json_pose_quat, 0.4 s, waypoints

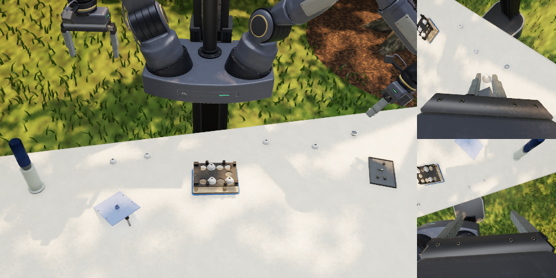R 327 -301 361, 0 0 -100, 0 -100 0, 110. L 284 526 150, 0 -50 -86, -70 61 -36, 24. Base. Camera 1233 56 920, -72 -3 -69, -5 100 0
{"right": {"position": [0.327, -0.301, 0.361], "rotation": [0.001, 1.000, 0.001, -0.001], "gripper": 0.110}, "left": {"position": [0.284, 0.526, 0.150], "rotation": [0.099, 0.368, -0.893, 0.240], "gripper": 0.024}, "base": [0.000, 0.000, 0.000]}

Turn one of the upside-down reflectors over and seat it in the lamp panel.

{"right": {"position": [0.336, -0.281, 0.355], "rotation": [-0.057, 0.998, 0.030, 0.004], "gripper": 0.070}, "left": {"position": [0.336, 0.391, 0.195], "rotation": [0.157, 0.347, -0.843, 0.381], "gripper": 0.020}}
